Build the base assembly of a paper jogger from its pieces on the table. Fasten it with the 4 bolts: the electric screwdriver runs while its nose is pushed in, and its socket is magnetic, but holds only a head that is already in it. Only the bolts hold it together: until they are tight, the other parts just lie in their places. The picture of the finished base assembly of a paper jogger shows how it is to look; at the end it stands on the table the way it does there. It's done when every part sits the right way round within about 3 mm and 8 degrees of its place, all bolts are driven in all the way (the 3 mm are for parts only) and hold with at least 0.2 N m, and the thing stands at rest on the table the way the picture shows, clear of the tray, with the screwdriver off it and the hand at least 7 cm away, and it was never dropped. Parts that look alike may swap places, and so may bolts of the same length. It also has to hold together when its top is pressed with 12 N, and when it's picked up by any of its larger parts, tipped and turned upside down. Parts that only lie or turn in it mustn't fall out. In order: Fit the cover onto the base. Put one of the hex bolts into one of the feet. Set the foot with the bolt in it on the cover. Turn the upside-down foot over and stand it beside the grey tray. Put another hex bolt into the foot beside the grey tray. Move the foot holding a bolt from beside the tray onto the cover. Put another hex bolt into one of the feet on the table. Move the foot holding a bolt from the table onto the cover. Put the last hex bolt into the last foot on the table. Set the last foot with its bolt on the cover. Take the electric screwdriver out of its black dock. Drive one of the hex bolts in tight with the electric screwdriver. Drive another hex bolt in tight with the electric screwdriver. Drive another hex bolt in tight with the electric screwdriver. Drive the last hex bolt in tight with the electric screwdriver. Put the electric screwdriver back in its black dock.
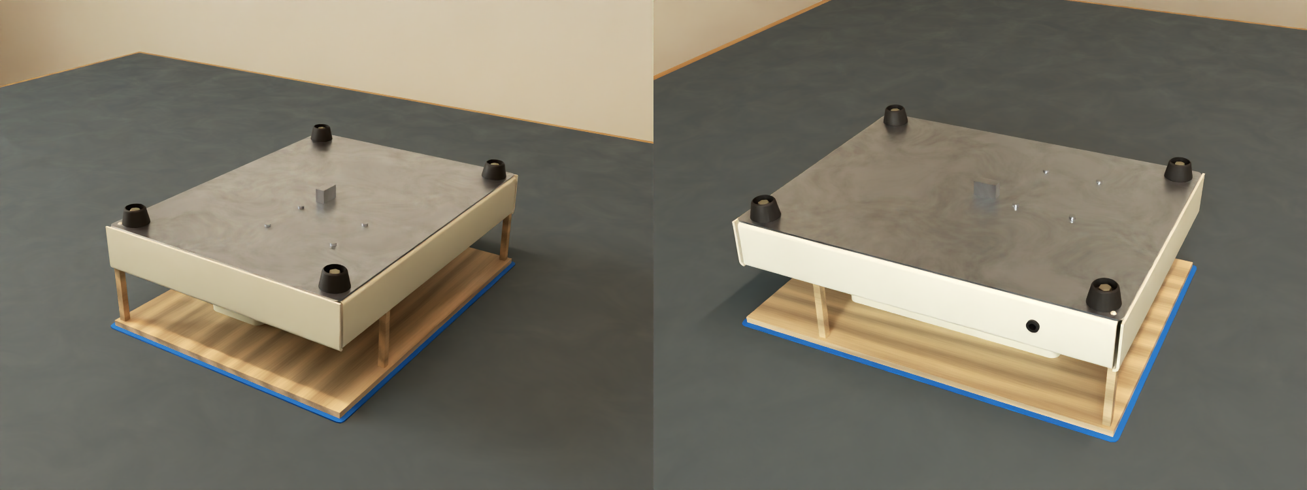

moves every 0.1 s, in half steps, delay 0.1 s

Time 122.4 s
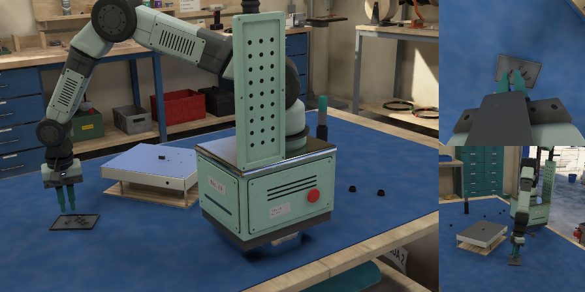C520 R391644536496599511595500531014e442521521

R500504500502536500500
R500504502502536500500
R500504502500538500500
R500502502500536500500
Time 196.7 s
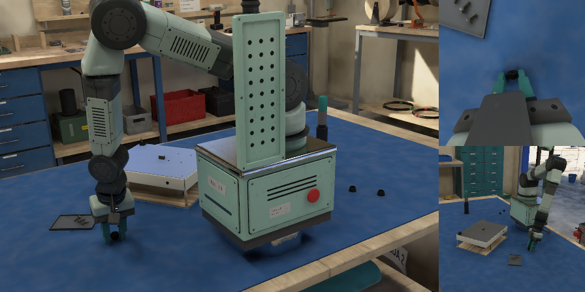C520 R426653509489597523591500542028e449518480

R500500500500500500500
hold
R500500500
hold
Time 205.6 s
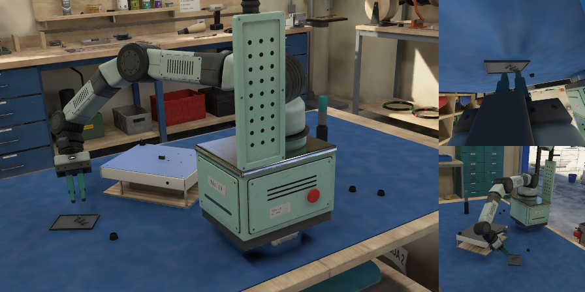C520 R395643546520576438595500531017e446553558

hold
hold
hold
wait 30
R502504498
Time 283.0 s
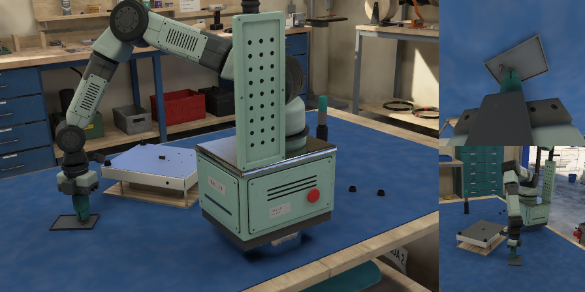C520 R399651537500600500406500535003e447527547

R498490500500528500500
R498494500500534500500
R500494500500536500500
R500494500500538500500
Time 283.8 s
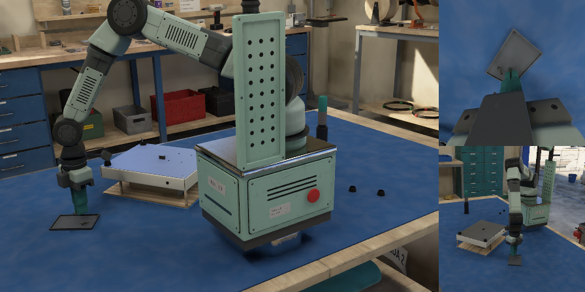C520 R399647537500600500434500575003e447523542

R495498497500536500500
R495498497500536500500
R495498497500536500500
R495498495500536500500
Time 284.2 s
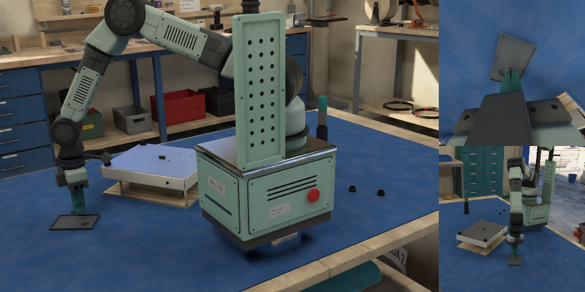C520 R398647536500600500456500590003e446522539

R495500495500536500500
R494500497500536500500
R494500497500538500500
R495502497500538500500
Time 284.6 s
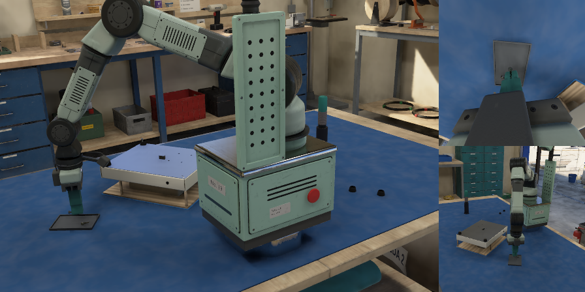C520 R397647535500600500478500598003e445522535

R497502494500536500500
R495500497500536500500
R494500497500534500500
R494502497500534500500
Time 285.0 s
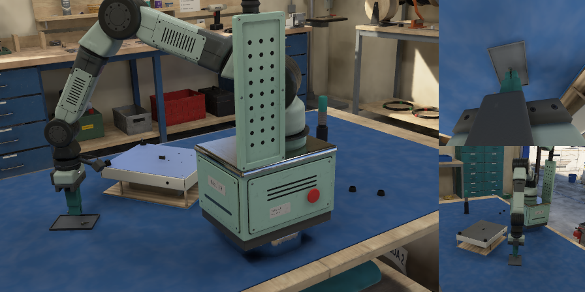C520 R396647535500600500509500600003e444522532

R495502497500536500500
R495502497500536500500
R495502497500538500500
R495502497500538500500
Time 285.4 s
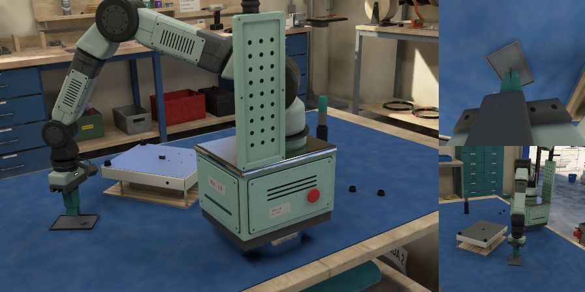C520 R395647534500600500535500594003e443523529

R495502497500536500500
R495502497500534500500
R495502497500536500500
R497502496500536500500
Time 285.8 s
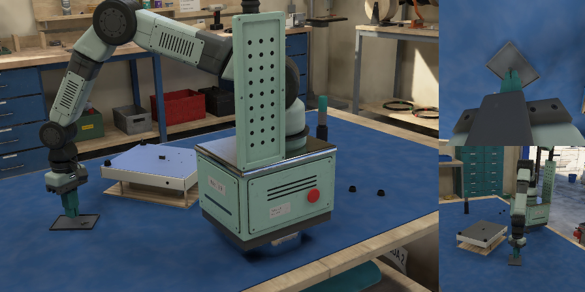C520 R394648533500600500559500580003e442523526

R498502498500536500500
R497502496500536500500
R497504494500538500500
R497506496500536500500
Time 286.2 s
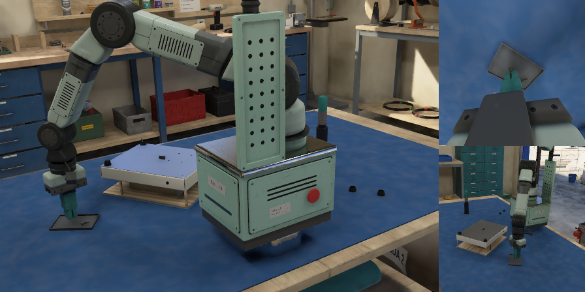C520 R393648532500600500579500561003e441524522

R498506500500536500500
R498506500500536500500
R498506500500534500500
R500506500500530500500
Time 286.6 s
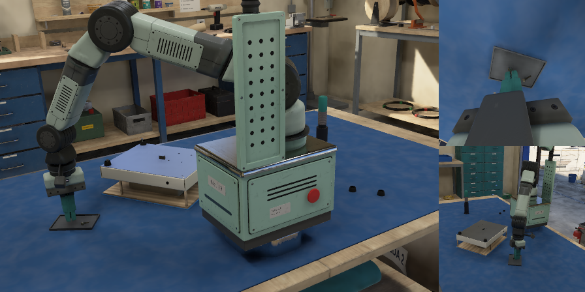C520 R393650532500600500592500538003e440525520

R500508500500524500500
R500514502
R500518502500504500514
R500512500500502500512
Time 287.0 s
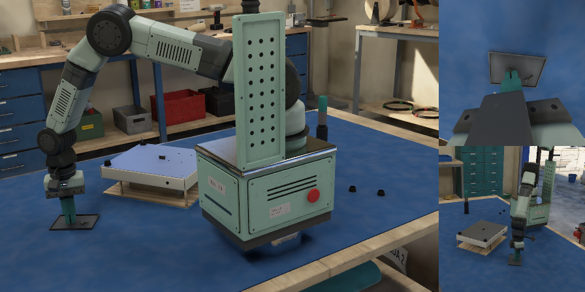C520 R393651532500600500597500525003e439527518

hold
hold
hold
hold
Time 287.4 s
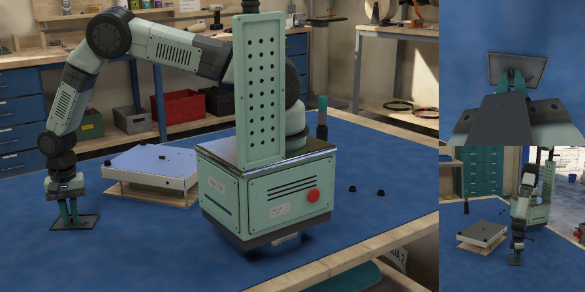C520 R393653532500600500597500524015e439528518

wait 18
R500494500
R500480500500504500500
R502472500500512500500
R504478499500526500500
R506486499500534500503
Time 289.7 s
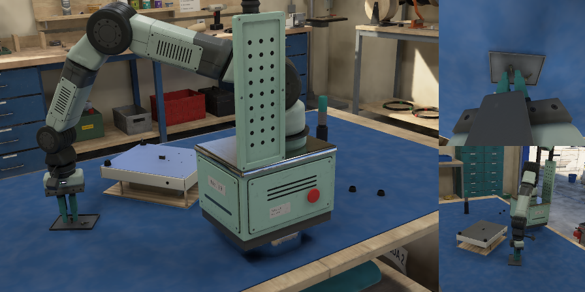C520 R393650532500600500598500522015e440526517

R508490501500538500500
R512492500500538500500
R512492502500538500496
R512494500500536500500
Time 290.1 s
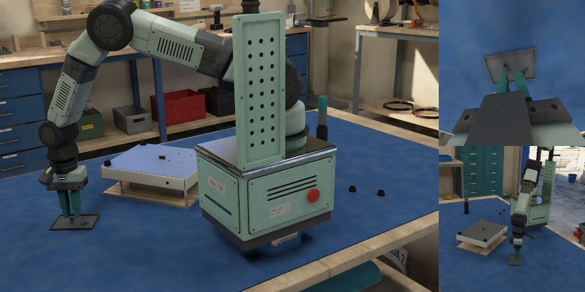C520 R394647532500600500600500497018e441523515

R512498502500538500500
R512498502502538500500
R514498502506538497500
R514500500508536497500
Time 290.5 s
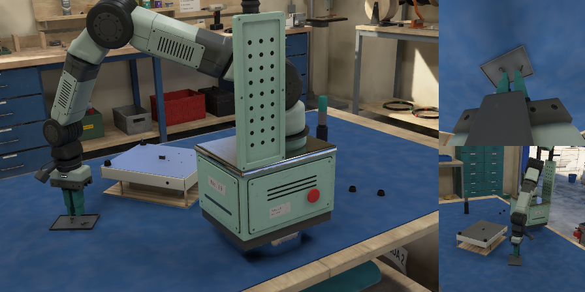C520 R397646533500600500595500469014e441522512

R514500502507536495500
R515498504507536495500
R514500502507536495500
R516500502505536495500
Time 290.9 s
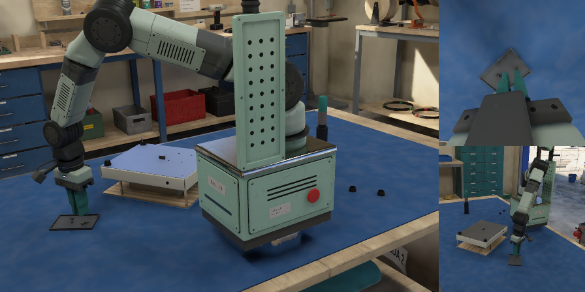C520 R400646533503600505581500442014e441522505

R514500502505534495500
R514500500505530493500
R510500499503522495500
R506500501502514498500
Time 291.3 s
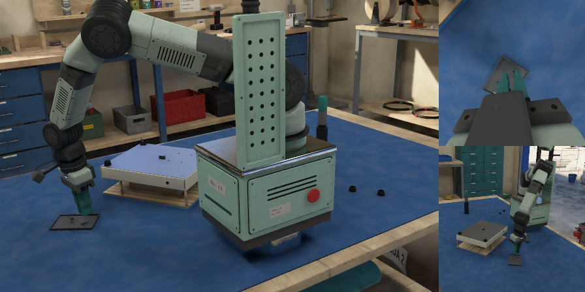C520 R404646533509599508564500423014e441525499

R502500502502508498500
hold
hold
hold
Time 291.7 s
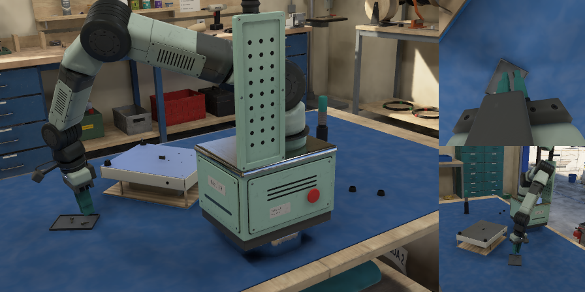C520 R404646534511599508558500419014e441525498

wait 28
R500500500502498498500
R500500500507496491500
R500500498510496484500
R500502498514494482500
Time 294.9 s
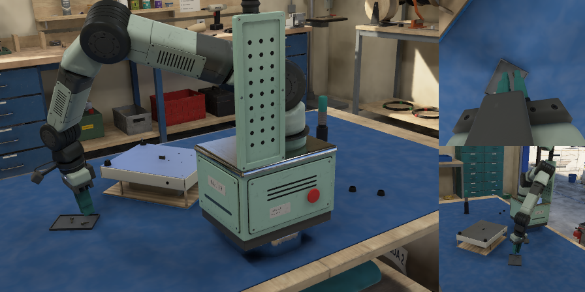C520 R404646534514598511560500420014e440527496

R498502498517492479500
R497502496517492479500
R497502496515494480500
R497504496514494482500
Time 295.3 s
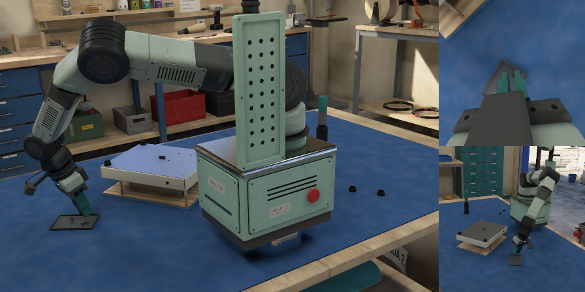C520 R404646533527594523564500423014e439536488

R497504496514494484500
R497504496516494484500
R497502496516494484500
R497504496516494484500
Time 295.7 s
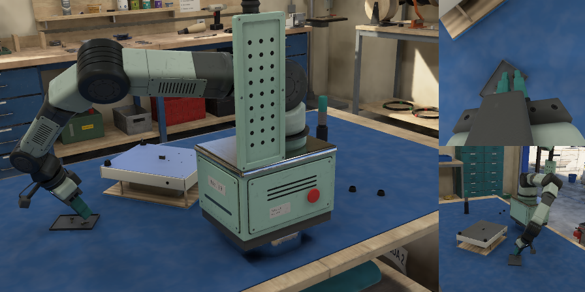C520 R404647532536588532566500425014e439545484

R498504498516494484500
R496502499516494484500
R495502497516494484500
R497504496516494482500
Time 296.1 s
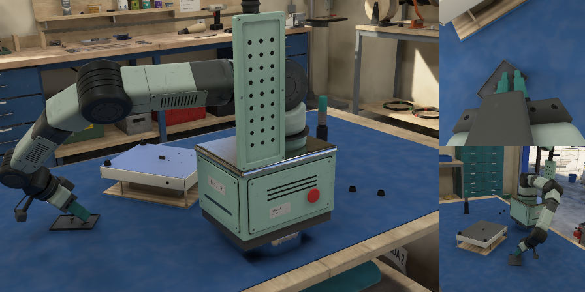C520 R403647532545577545570501429014e438555482

R498506498514494484500
R498506500513496488500
R500506498507498493500
R500510500503498495500
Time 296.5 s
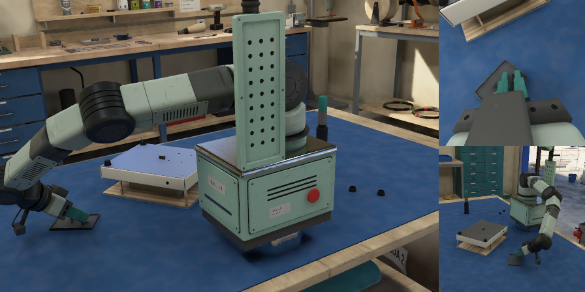C520 R402648531551567554573500431014e438565482

R498512500
R500514500
R502510500
hold
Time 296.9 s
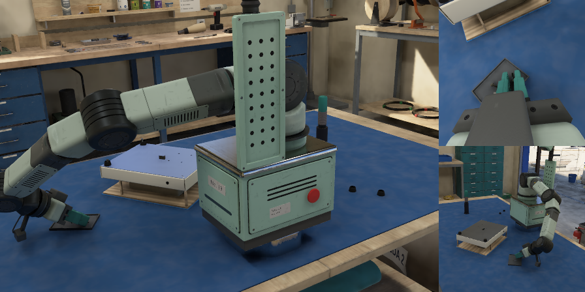C520 R402650531552564556573500432014e438569483

R500500500
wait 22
R500500500500500500486
hold
hold
hold
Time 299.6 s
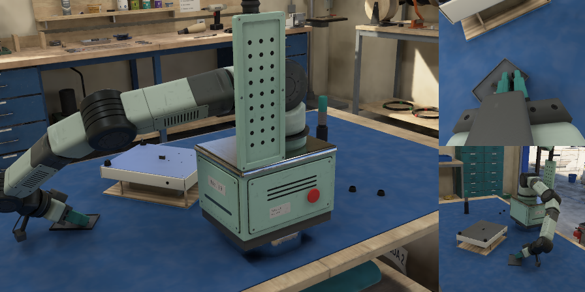C520 R402650531552564556573500432014e438569483

hold
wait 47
R502492502498500502500
R505468503
R510446515495500507500
